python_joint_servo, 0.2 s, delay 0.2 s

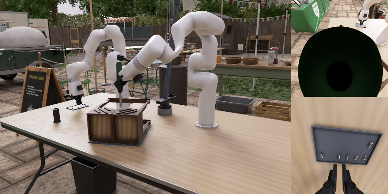R joints -83 1 20 147 6 42 20, 222 -625 55, -1 19 -98, -100 -3 0, 12. L joints 5 -4 7 121 58 63 76, 505 73 307, 3 -77 -63, -100 -4 0, 29. Camera 1466 958 544, -77 -59 -23, -60 80 -3
right.servo_j([-1.450, 0.016, 0.344, 2.567, 0.110, 0.737, 0.352])
right.gripper.move(0.012)
left.servo_j([0.085, -0.071, 0.130, 2.111, 1.012, 1.094, 1.334])
left.gripper.move(0.029)

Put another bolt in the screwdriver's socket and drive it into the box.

right.gripper.move(0.011)
left.servo_j([0.088, -0.059, 0.132, 2.123, 1.022, 1.079, 1.314])
left.gripper.move(0.000)
